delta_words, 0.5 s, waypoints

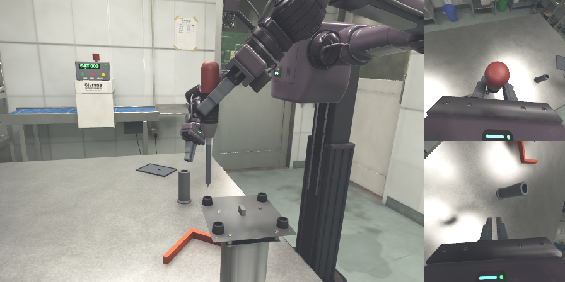R -77 339 1027, -14 80 -58, -49 -57 -66, 9. L -5 70 516, -67 73 11, 14 -1 99, 33. Base. Camera 447, 1 25 97, 100 -3 0

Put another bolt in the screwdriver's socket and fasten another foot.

R left 35 down 2 away 33 tipaway 4 cw 30 tipright 18 open 1 L left 2 down 7 near 18 ccw 3 close 33 B500500500
